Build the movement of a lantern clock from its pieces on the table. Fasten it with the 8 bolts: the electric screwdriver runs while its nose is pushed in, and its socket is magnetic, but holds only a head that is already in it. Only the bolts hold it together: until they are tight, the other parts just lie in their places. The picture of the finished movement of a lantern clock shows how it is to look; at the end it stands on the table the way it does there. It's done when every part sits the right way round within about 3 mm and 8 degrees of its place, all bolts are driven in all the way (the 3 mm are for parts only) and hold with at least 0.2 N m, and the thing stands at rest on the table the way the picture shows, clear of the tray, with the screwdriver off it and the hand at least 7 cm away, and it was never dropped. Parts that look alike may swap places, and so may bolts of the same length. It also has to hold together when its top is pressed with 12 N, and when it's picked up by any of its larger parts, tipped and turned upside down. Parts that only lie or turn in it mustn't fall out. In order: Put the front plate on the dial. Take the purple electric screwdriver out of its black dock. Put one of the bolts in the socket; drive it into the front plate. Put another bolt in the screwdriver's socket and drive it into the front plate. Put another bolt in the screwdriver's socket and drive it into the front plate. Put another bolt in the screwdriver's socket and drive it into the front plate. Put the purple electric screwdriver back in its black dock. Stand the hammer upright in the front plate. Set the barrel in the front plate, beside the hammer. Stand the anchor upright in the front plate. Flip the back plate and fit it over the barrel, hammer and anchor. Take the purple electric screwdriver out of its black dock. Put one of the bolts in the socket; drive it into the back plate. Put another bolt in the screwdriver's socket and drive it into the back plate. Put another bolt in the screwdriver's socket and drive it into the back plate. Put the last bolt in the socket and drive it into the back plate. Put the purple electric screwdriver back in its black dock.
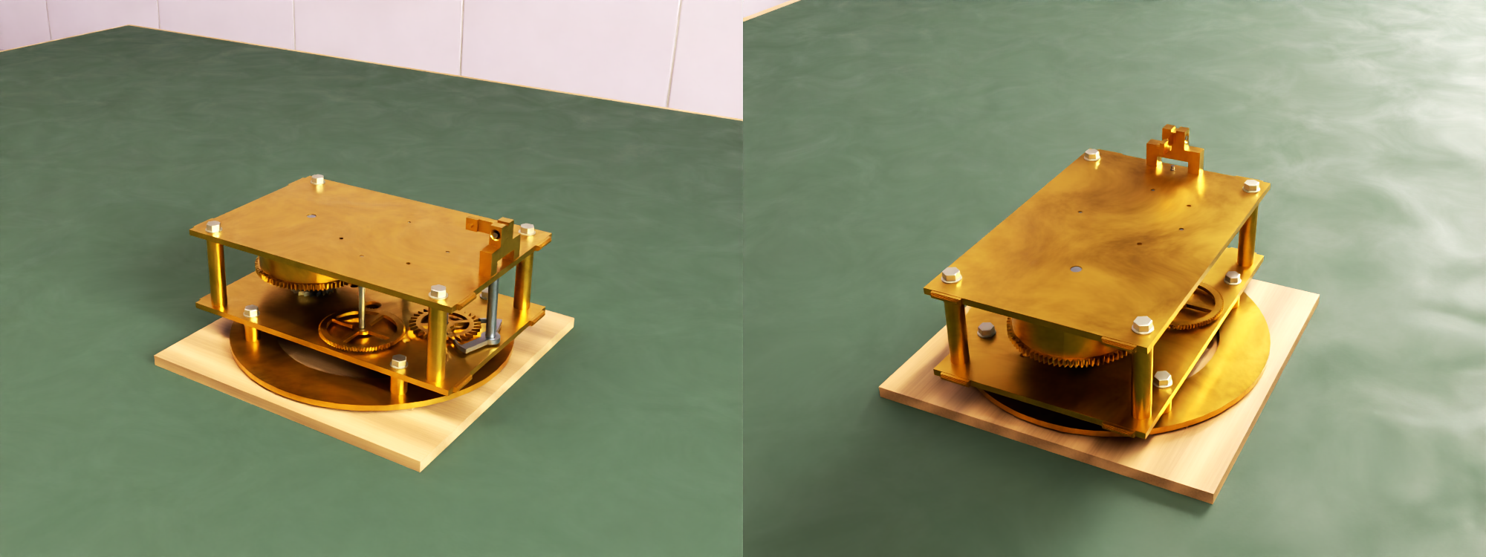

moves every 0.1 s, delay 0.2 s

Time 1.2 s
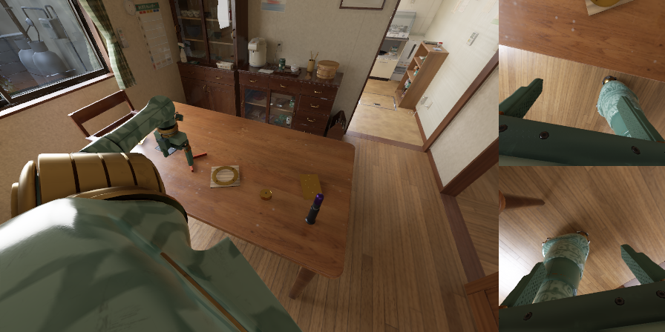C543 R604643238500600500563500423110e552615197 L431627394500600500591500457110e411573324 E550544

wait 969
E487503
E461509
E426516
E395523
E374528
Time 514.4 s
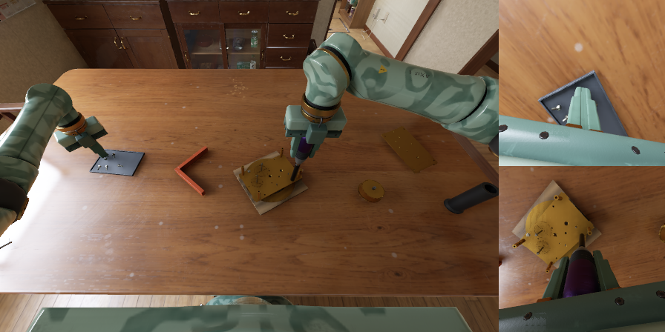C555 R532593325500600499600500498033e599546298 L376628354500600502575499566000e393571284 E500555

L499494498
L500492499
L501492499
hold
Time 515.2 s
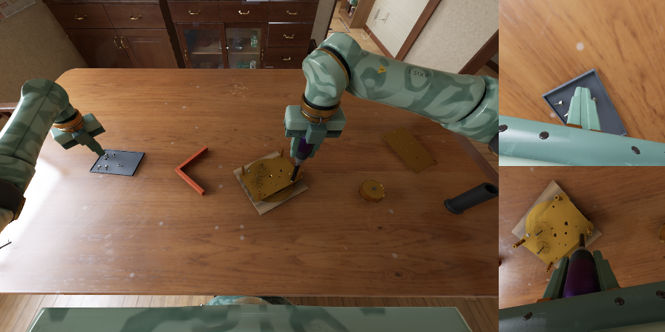C555 R533593325500600499600500498033e599545298 L376626354500600501575500566000e393570283 E500555

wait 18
L500497500
R500500500 L500494499500500500540
R500501500 L502491498500501500540
R500502499 L504490496500503500540
L508488493500506500540
R501503500 L510487491500509500540
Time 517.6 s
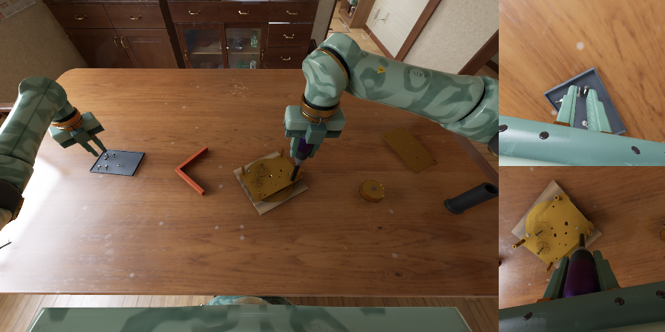C555 R532593325500600499600500498033e599545298 L377624353500600501575500566031e392570283 E500555

R501503500 L511488489500510500540
L512489489499510499500
R500503500 L512490488499510499500
L512490489500510500500
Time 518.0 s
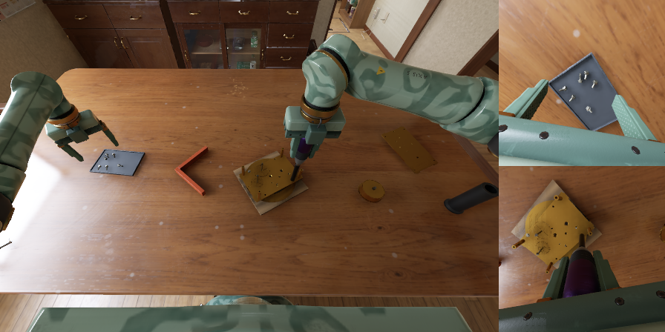C555 R533594325500600499600500498033e599546298 L380619350499600501582500557109e389572278 E500555

R501504499 L512490488500511500500
L513490487499511499500
L512491488499510499500
L510492491499508500500e497501495
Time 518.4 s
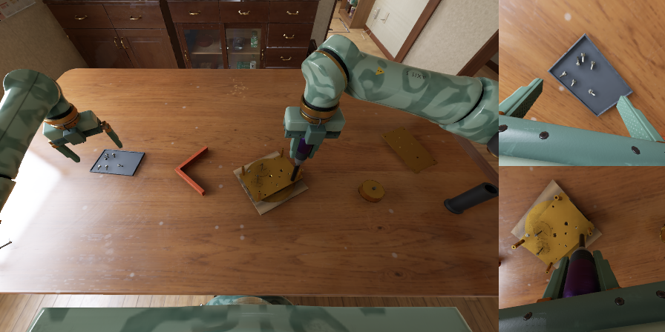C555 R533594325500600499600500498033e599546298 L385615345499600501590500544110e386572274 E500555

R500504500 L506495494499505500500
L504496496500503499500
L502498498
hold
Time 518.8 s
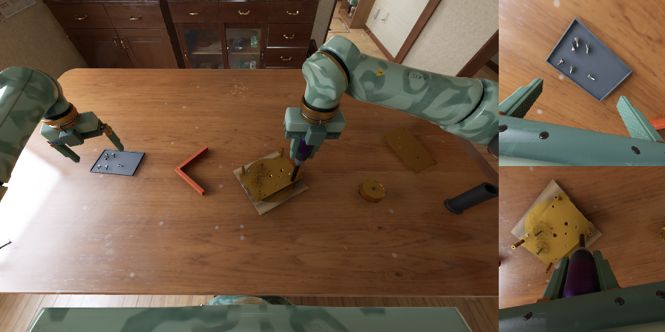C555 R533594325500600499600500498033e599546298 L389611341500600501594500533110e384573271 E500555

R500504499
hold
hold
R501504500
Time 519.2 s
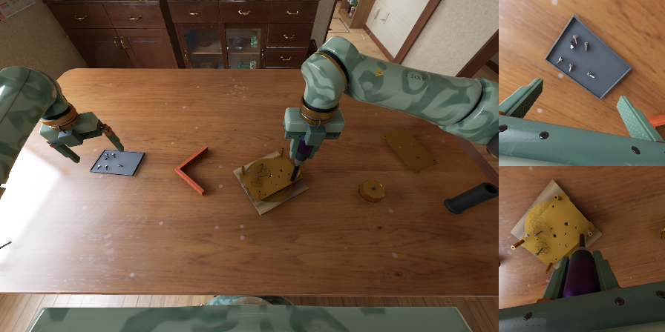C555 R532594325500600499600500498033e599546298 L390611341500600501595499532110e383572270 E500555

hold
hold
R500504499
hold
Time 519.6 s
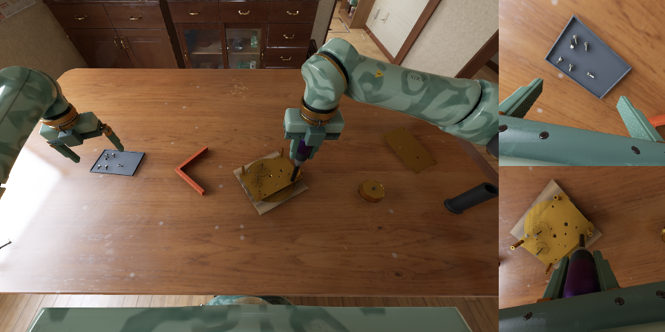C555 R533595325500600499600500498033e599546298 L390611341501600501595499532110e383572270 E500555

hold
hold
R501504500
hold
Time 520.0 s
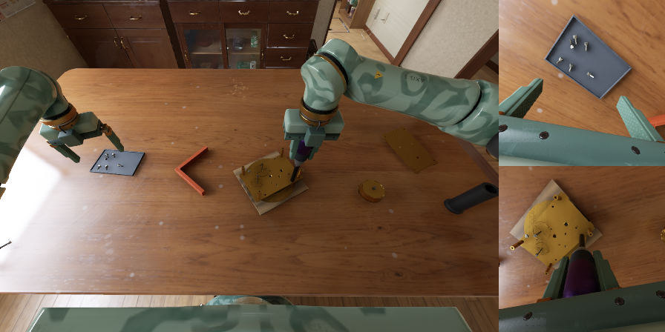C555 R532595325500600499600500498033e599546298 L390611341501600501595499532110e383572270 E500555

hold
hold
hold
hold
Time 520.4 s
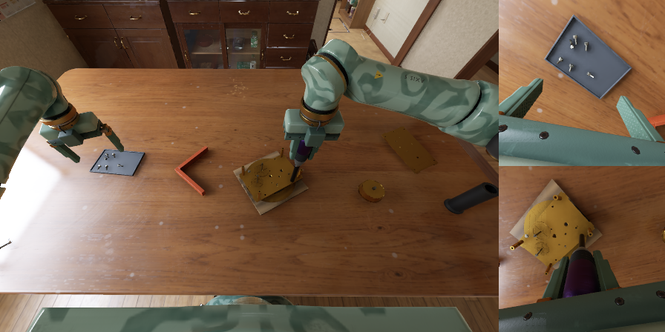C555 R533595325500600499600500499033e599546298 L390611341501600501595499532110e383572270 E500555

hold
hold
hold
hold
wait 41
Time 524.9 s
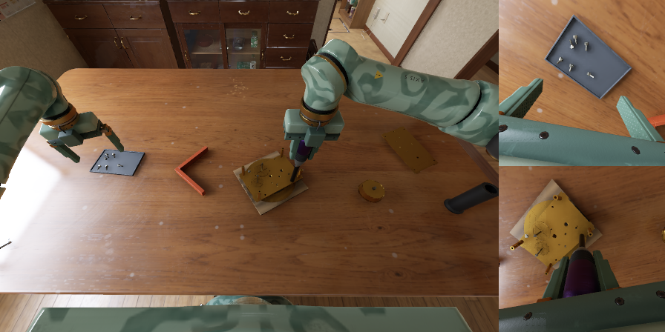C555 R533595325500600499600500498033e599547298 L390611341501600501595499532110e383572270 E500555

hold
hold
hold
hold
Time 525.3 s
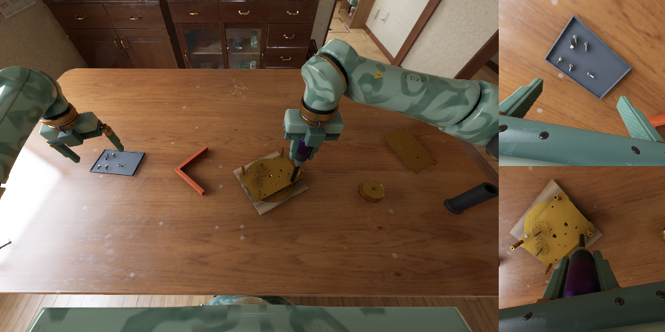C555 R533595325500600499600500498033e599547298 L390611341501600501595499532110e383572270 E500555

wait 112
R500503499 L500500500500501500500
R500501499 L500500501500505500500
R500499499 L500501501500511500500
R500497499 L499502503500520501500
R500493499 L499504504500527501500
R500485499 L499504504500532500500
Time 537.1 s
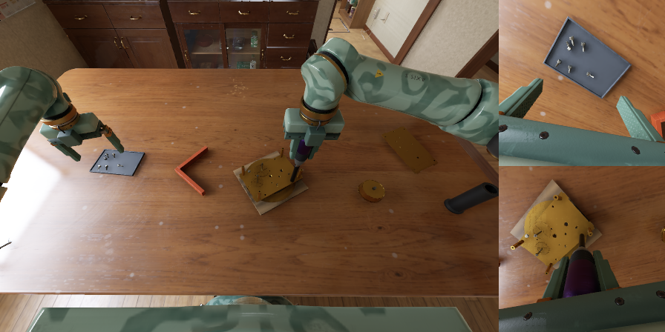C555 R532594325500600499600500498033e599546298 L390611341501600501598499521110e384573271 E500555

R499476499 L499504504500535500500e509507505
R496472499 L498505504500536500500
R490472500 L498506504500536500500
R480474501 L497505504500535500500
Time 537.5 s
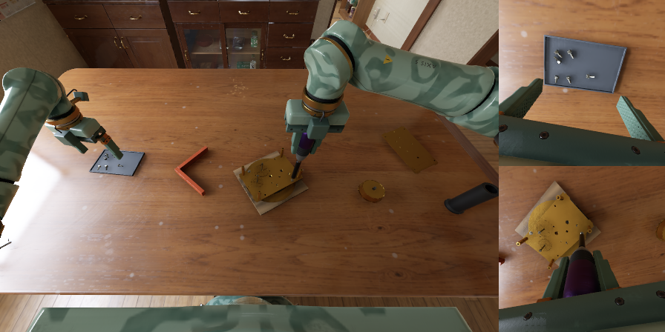C555 R532588325500600499600500498033e599543298 L389613343501600500596500473110e386575273 E500555

R470478502 L498505504501535500500
R460481503 L498505504501536501500
R454482504e457492515 L498505503500536501460e508504504
R451483504 L498504504500534500460
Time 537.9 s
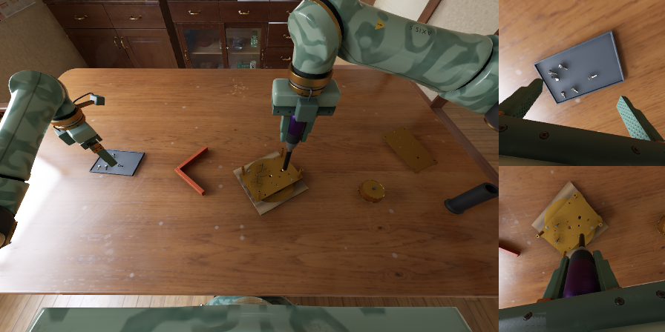C555 R522578326500600499600500498033e592536302 L388616345501600500570500429110e389576274 E500555

R451485504 L498504504500533500460
R451485504 L499504504501534500460
R452485504 L498505504501536500460
R457487504 L498505504500536500475
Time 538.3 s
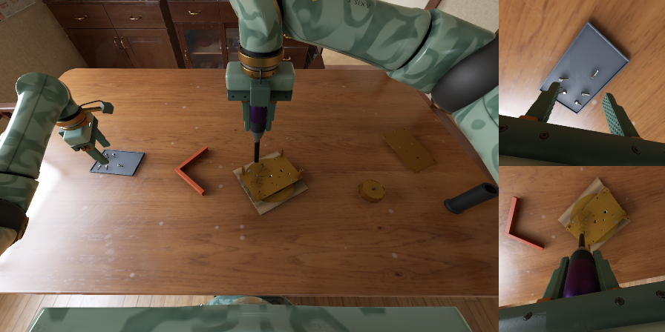C555 R499571328501600498600499498033e568530308 L387618348501600500520500402034e392577276 E500555

R465490504e464494498 L498505504500536501500
R475493503 L499505504501536501500
R484495502 L499505504501536500500
L498505504500536500500
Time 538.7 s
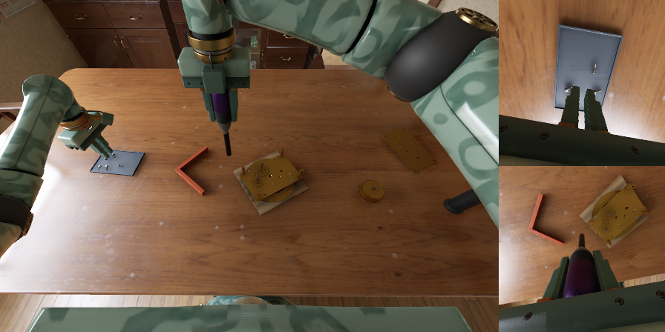C555 R485567330501600498600499498033e554527308 L387621349500600500474500403009e393577278 E500555

R499498500 L498505504500535500500
L498505505500530500500
L498504505501523500500
L498504504501515500500
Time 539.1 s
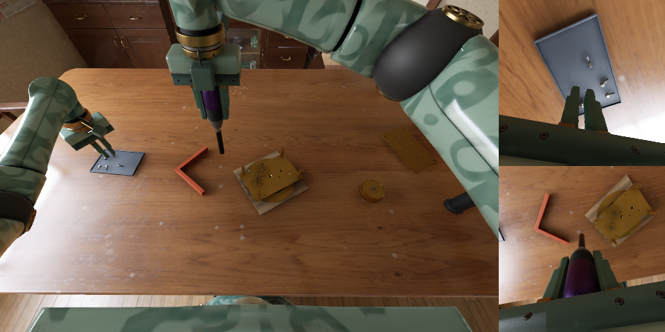C555 R482566330500600499600500498033e550526308 L386623351500600499430500428009e394576279 E500555

L499503502500508500500
L500501501
hold
hold
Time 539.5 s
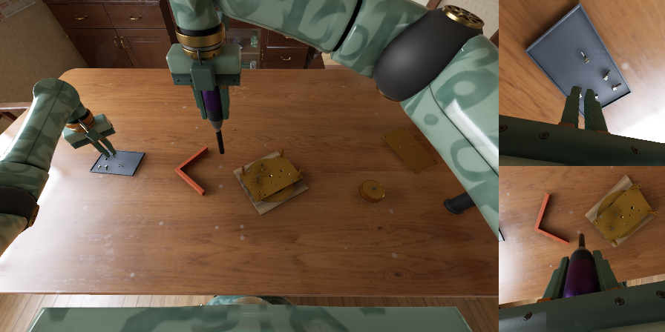C555 R482566330500600499600500498033e550526308 L385625353500600499418500443009e396575282 E500555

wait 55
L500500499
L500502499500501500500
L500505499
L500507499500502500500
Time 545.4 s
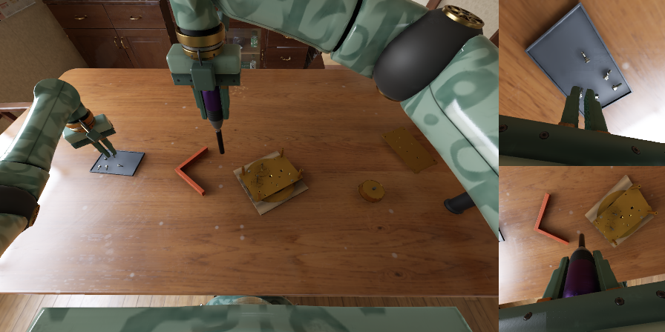C555 R482566330500600499600500498033e550526308 L385625353500600499418500443009e396575281 E500555

L500509499501502500500
L501509499501502500500
L500508499
L500505499
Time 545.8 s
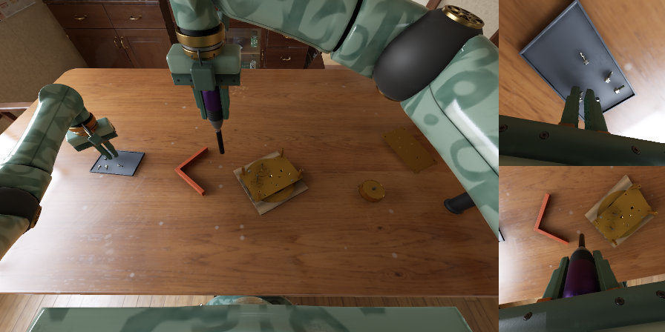C555 R482566330500600499600500498033e550526308 L385629353500600500416500446009e396576281 E500555

hold
L501501500500500500491
hold
L501501500
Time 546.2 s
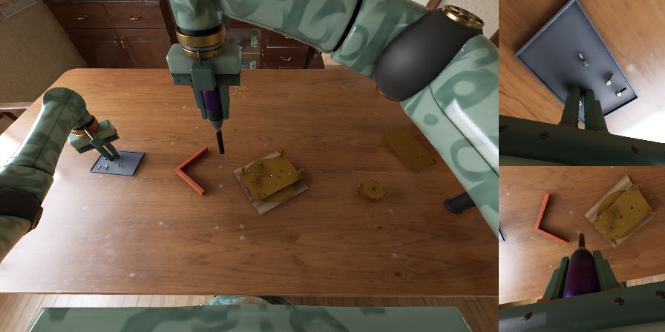C555 R482566330500600499600500498033e550526308 L385630353500600500416500446003e396576281 E500555

hold
L500500499500500500500
L500498499
L500495499
L500491499
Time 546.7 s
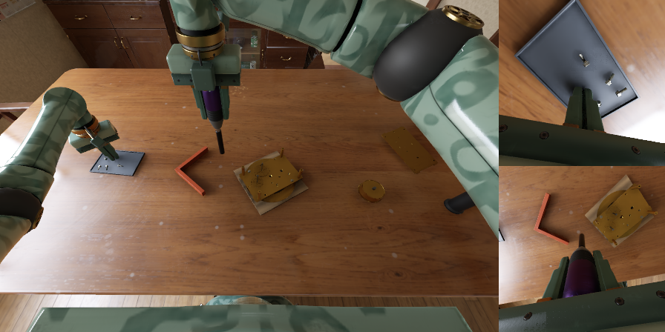C555 R482566330500600499600500498033e550526308 L385630353500600500416500446003e396577281 E500555

L501489499
L501490500
L500493500
hold
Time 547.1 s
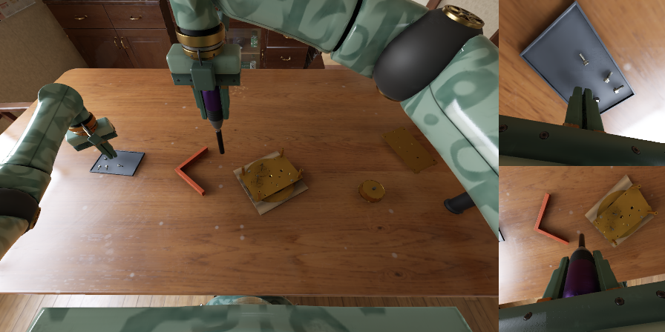C555 R482566330500600499600500498033e550526308 L385627353500600500416500446003e396576281 E500555

hold
hold
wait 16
L501499499500499500500
L504498499500496499500
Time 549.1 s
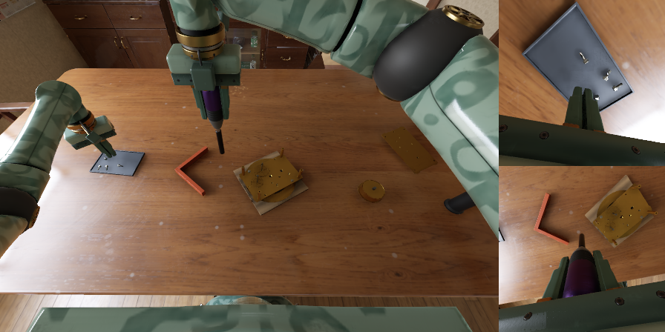C555 R482566330500600499600500498033e550526308 L385626353500600500416500446002e395576281 E500555

L508498498500491497500
L514497496500483494500
L520496495500475491500
L525495494499470489500e502511492
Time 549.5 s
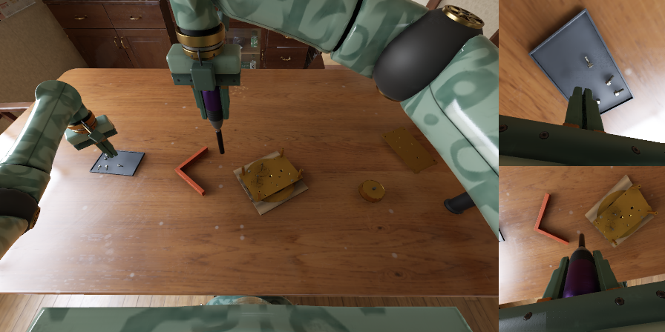C555 R482566330500600499600500498033e550526308 L388626352503600500421502438002e396576281 E500555

L528496494498467488500
L529496494497467488500
L527495494495468488500
L527495494494468487500
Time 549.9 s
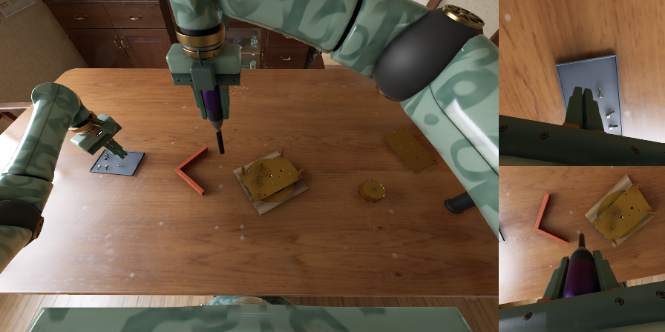C555 R482566330500600499600500498033e550526308 L398624350518598503457511410002e396580277 E500555

L529495494492467486500
L529495494491467486500
L528494494490467485500
L528494494488468485500
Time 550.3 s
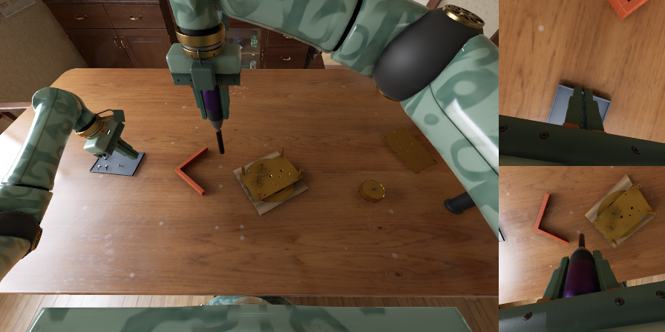C555 R482566330500600499600500498033e550526308 L411622347535593507511503401002e395584272 E500555

L528494494487469485500e501507491
L528494493485470485500
L529494494484470484500
L528494494483471484500
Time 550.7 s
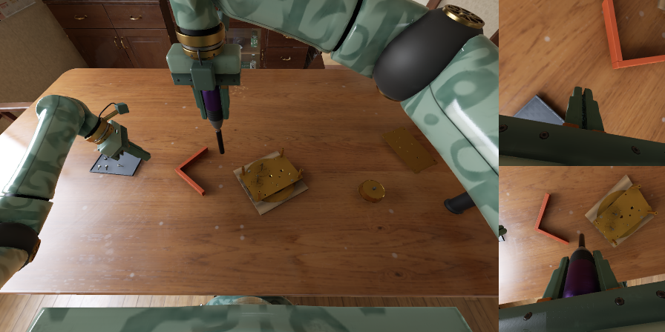C555 R482566330500600499600500498033e550526308 L422620345549587510548483414002e394586269 E500555

L528494494483472484500
L527494494482474484500
L527494494481476484500e504509491
L527494493480476484500
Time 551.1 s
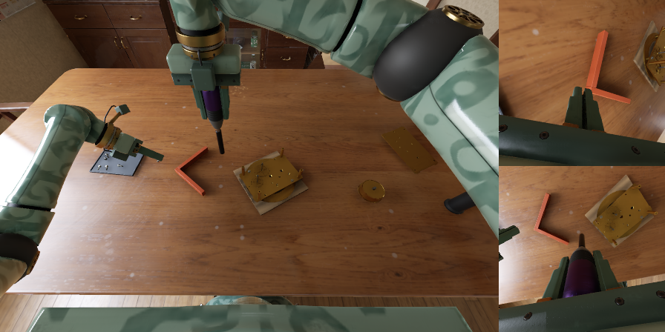C555 R482566330500600499600500498033e550526308 L435618343564575513571447453002e394589264 E500555

L528494493478476484500
L528493493477477483500
L528493494476478483500
L527493494475479483500
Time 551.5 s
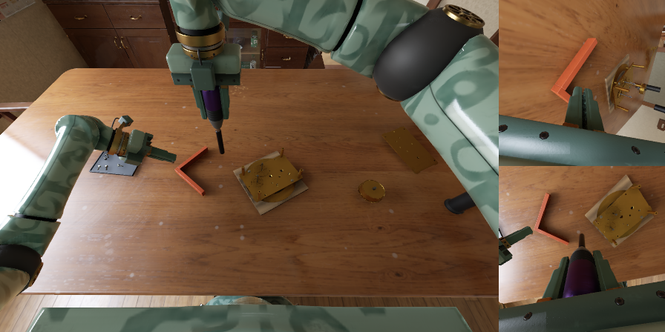C555 R482566330500600499600500498033e550526308 L445616340574565515567426493002e395591261 E500555

L527492493475481482500e508509492
L527493493474482482500
L528494494473483482500
L528494494472484482500
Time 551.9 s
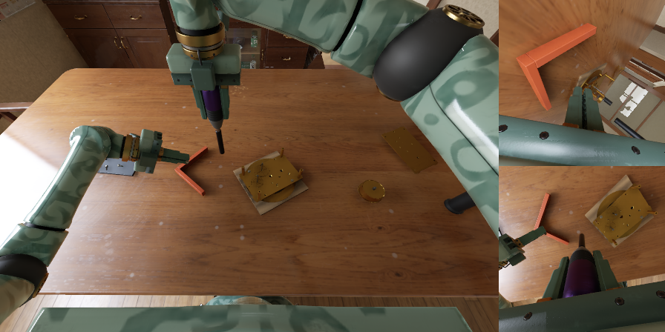C555 R482566330500600499600500498033e550526308 L456613337584551518541418539002e397595258 E500555

L527493494471486482500
L525493493472488482500e510509494
L524493493473489483500
L525494493472490483500
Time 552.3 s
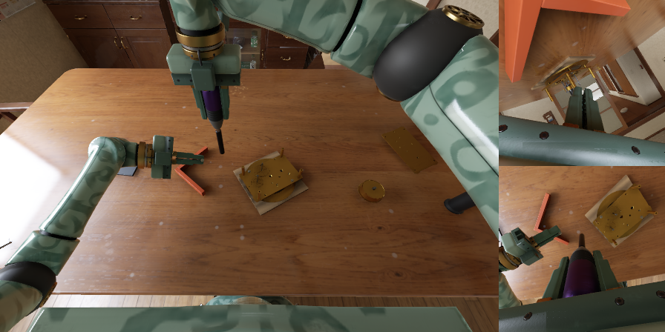C555 R482566330500600499600500498033e550526308 L469610335592534519505440580002e401599255 E500555

L525493492471492482500
L522494493472493483500
L520494495476495485500
L514496497483497490500e509505496
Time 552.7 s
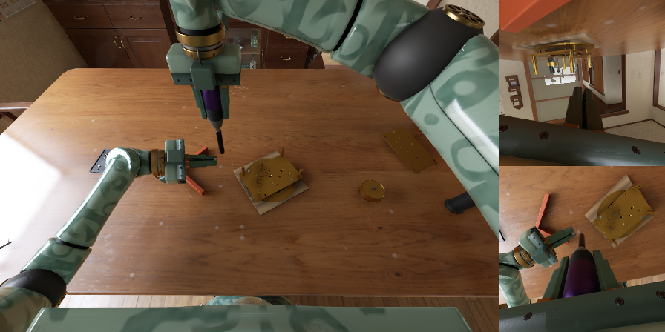C555 R482566330500600499600500498033e550526308 L478608332596520520486475596002e404601253 E500555

L508498497490498494500
L503499498496499497500
L501499499
hold
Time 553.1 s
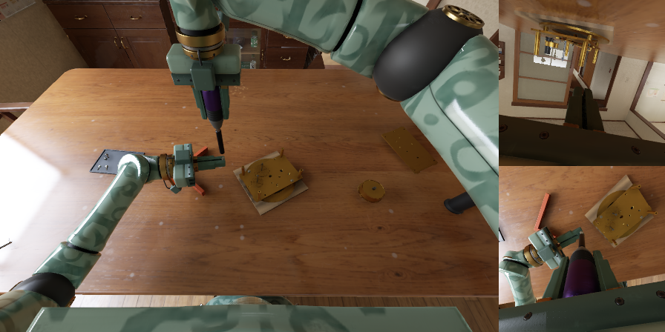C555 R482566330500600499600500498033e550526308 L483607331597512521479499598002e407603251 E500555

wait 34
R500500500
R500503500
R500507500
R500510500
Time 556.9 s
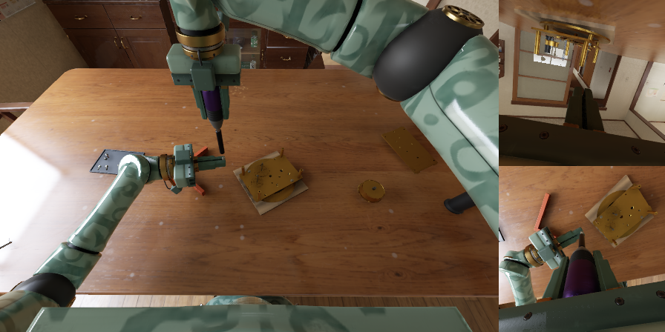C555 R482566330500600499600500498033e550526308 L483607331597511521479499598002e407603251 E500555

R500510500
R500509499
R500507499
R501504499
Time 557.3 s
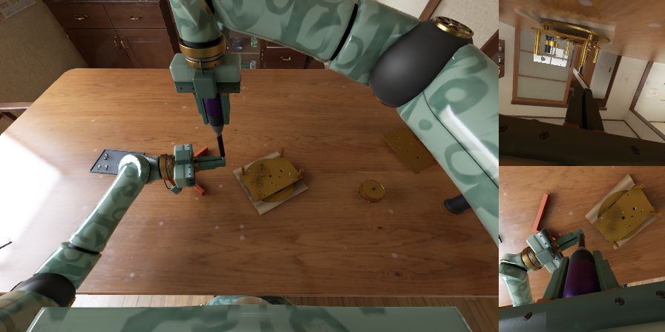C555 R482571330500600499600500498033e550529308 L483607331597511521479499598002e407603251 E500555

R501504499
R500505499 L500497500
R500505499
R500504498
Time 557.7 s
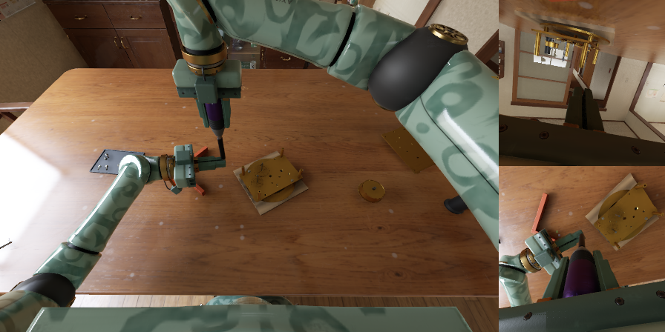C555 R482573330500600499600500498033e550530308 L484607331597512521479499598002e407603251 E500555

R500504498
hold
hold
R500503499
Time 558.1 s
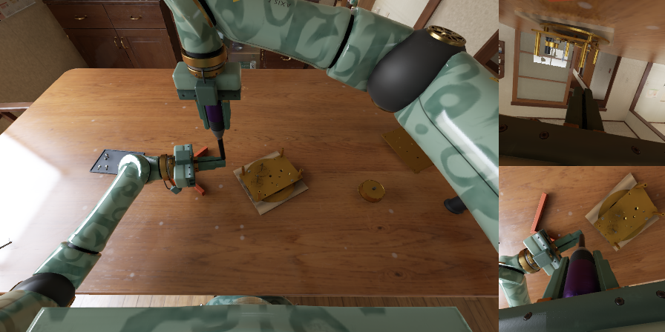C555 R482574330500600499600500498033e551531308 L483607331597512520479499598003e407603252 E500555

R500502499
R500501500
R500500500
R500499500
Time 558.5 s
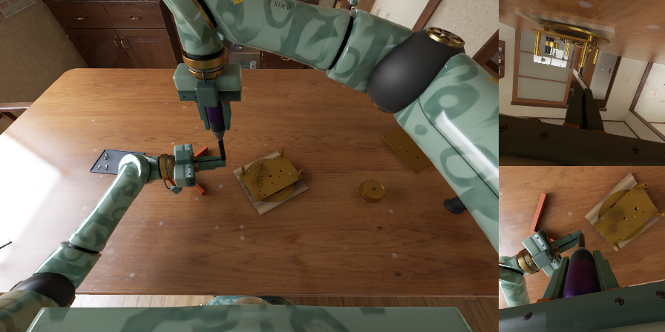C555 R482574330500600499600500498033e550531308 L483607331597512520480499598003e407603252 E500555

R500498499
hold
L500499499500500500500
hold
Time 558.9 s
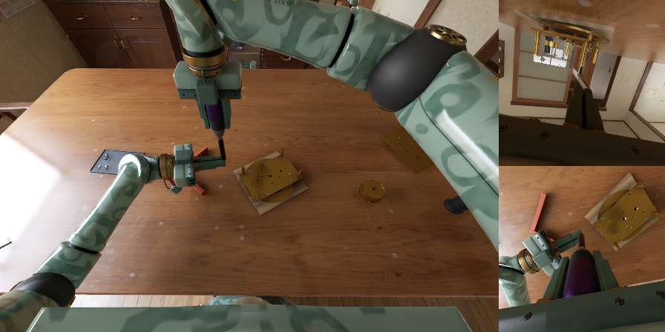C555 R482573330500600499600500498033e550530308 L483607331597512521479499598002e407603251 E500555

hold
R500499499
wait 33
L501499499500500500519
hold
